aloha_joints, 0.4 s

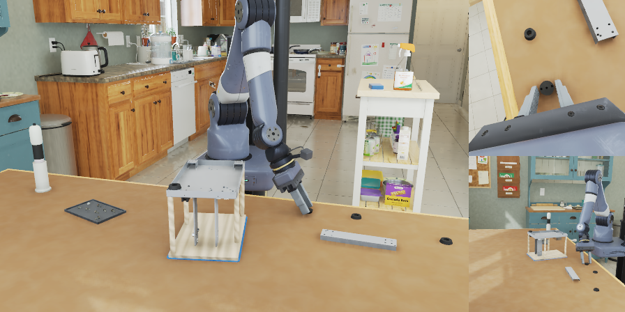R joints -39 41 118 91 22 -135, 306 308 16, 2 51 -86, 100 -5 0, 35. Torso joints 444. Base. Camera 1422 453 484, -92 -29 -28, -30 95 0
[-0.678, 0.713, 2.064, 1.589, 0.386, -2.359, 0.32, 0.444, 0.000, 0.000, 0.000]

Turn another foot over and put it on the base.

[-0.678, 0.711, 2.065, 1.586, 0.385, -2.357, 0.27, 0.444, 0.000, 0.000, 0.000]
